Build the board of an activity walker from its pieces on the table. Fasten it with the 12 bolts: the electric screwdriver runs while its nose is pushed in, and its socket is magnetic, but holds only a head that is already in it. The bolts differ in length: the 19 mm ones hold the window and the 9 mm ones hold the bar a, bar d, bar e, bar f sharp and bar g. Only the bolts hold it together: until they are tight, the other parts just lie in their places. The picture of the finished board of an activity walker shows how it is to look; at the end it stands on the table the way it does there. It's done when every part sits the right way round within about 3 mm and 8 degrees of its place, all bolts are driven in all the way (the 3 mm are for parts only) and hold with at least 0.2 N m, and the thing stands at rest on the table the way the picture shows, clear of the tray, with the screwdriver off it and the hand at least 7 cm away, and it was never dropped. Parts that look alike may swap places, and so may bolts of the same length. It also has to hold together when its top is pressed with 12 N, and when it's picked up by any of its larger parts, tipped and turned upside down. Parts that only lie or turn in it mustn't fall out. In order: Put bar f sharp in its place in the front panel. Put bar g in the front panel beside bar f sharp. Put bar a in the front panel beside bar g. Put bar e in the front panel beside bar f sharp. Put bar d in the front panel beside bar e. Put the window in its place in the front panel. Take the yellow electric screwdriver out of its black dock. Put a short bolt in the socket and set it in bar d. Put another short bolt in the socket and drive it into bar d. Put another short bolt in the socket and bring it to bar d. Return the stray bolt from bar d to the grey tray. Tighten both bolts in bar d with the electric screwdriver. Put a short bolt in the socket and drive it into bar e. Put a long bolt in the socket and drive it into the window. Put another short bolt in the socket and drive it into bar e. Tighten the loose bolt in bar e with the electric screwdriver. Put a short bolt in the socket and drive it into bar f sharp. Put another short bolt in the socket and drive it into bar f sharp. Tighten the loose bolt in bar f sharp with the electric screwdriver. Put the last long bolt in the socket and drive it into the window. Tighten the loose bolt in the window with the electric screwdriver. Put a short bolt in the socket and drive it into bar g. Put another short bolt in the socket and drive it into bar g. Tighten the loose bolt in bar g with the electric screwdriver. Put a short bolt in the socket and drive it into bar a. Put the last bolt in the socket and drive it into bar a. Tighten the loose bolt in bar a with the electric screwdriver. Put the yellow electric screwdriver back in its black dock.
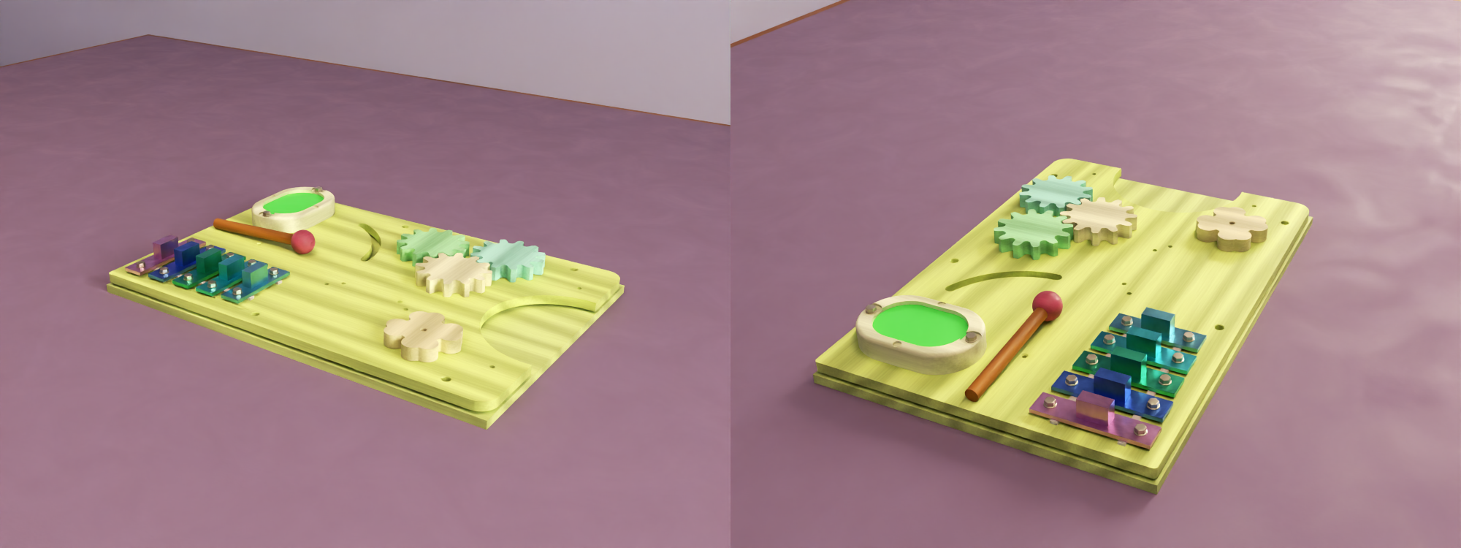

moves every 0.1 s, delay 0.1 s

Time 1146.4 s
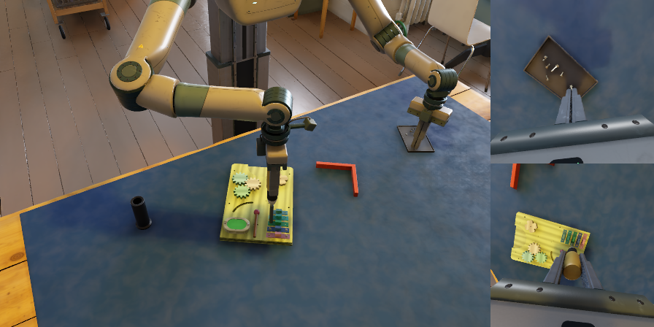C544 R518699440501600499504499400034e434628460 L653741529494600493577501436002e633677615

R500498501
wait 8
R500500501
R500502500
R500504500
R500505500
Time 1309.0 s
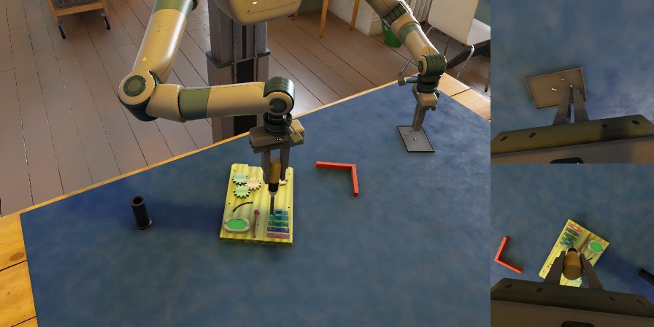C544 R518696445500600498404500472034e436640465 L660738550509600499505500600008e644663635

R499500500 L500506501
R499500501 L500505501
R499500501
L499502501
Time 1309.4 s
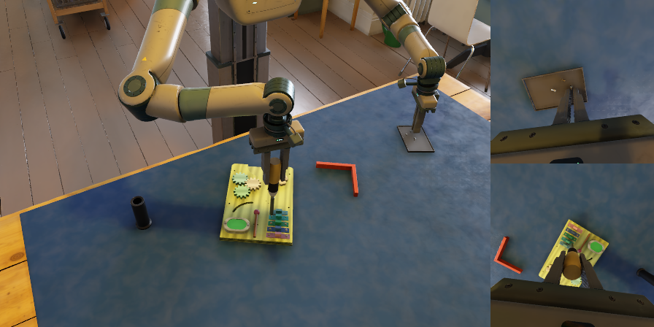C544 R518697445500600498404500472034e436640465 L660740550509600499504500600008e644664635

R499500501 L500502501
L500502501
L500502501
hold
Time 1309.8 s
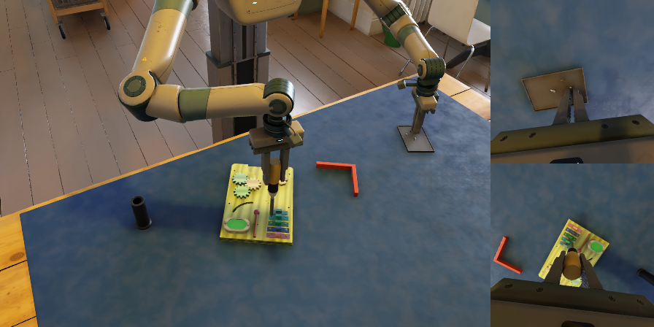C544 R518697445500600498404500472034e436640465 L660741550509600499505500600008e644664635

L499501501
L499502501
L499499501
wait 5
L500499501500500500503
L500499501500500500503
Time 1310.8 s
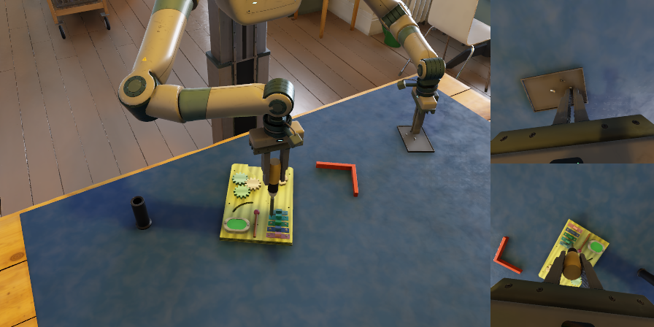C544 R518697445500600498404500472034e436640465 L660741550509600499504500600008e643665635

L500499501500500500496
hold
hold
hold
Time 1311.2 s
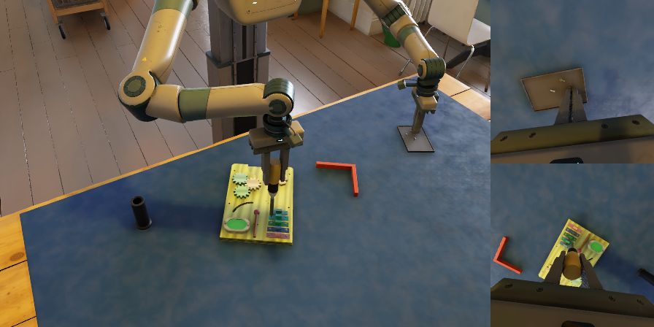C544 R518697445500600498404500472034e436640465 L660741550509600499504500600004e644664635

L499499500500500500495
hold
hold
hold
